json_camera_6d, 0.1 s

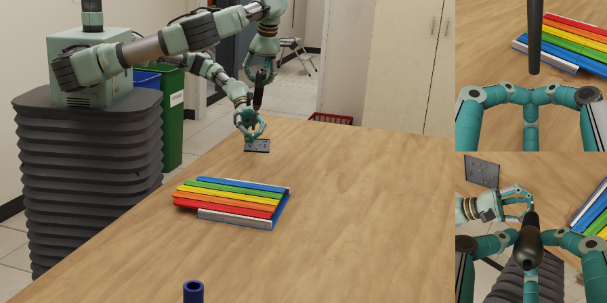R 103 -228 1637, -10 83 56, -38 49 -79, 28, tips 0 -25 145, 18 10 143, -18 10 143. L 84 -44 1756, 18 72 -67, -77 -32 -55, 0, tips 0 7 133, 7 -4 133, -6 -4 133. Base. Camera 1421, 2 -94 -34
{"right": {"position": [0.103, -0.228, 1.637], "rotation": [0.921, 0.286, -0.266, -0.379, 0.486, -0.788], "gripper": 0.028, "thumb": [0.000, -0.025, 0.145], "index": [0.018, 0.010, 0.143], "middle": [-0.018, 0.010, 0.143]}, "left": {"position": [0.084, -0.044, 1.756], "rotation": [0.611, -0.619, -0.493, -0.771, -0.321, -0.551], "gripper": 0.000, "thumb": [0.000, 0.007, 0.133], "index": [0.007, -0.004, 0.133], "middle": [-0.006, -0.004, 0.133]}, "base": [0.000, 0.000, 0.000]}

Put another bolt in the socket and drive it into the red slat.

{"right": {"position": [0.103, -0.228, 1.636], "rotation": [0.920, 0.287, -0.268, -0.381, 0.488, -0.785], "gripper": 0.013, "thumb": [-0.001, -0.010, 0.137], "index": [0.003, 0.001, 0.135], "middle": [-0.001, -0.002, 0.133]}, "left": {"position": [0.083, -0.053, 1.751], "rotation": [0.642, -0.545, -0.539, -0.748, -0.291, -0.596], "gripper": 0.000, "thumb": [0.000, 0.003, 0.130], "index": [0.001, 0.000, 0.128], "middle": [-0.001, 0.000, 0.129]}, "base": [0.000, 0.000, 0.000]}
